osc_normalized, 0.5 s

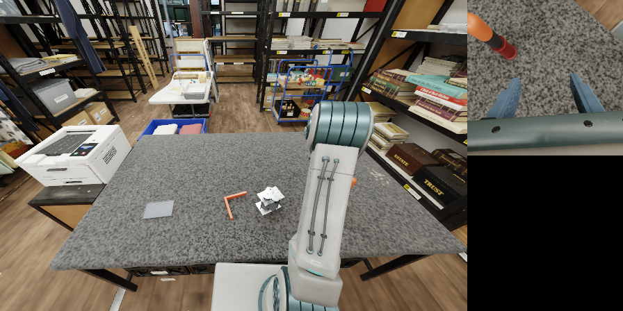R 488 -244 228, -31 -37 -88, -77 63 0, 62. Base. Camera 8 153 765, 75 2 -66, 3 -100 0

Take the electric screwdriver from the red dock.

[0.064, -0.627, 0.141, 0.324, -0.415, -0.584, -0.13, 0.000, 0.000, 0.000]
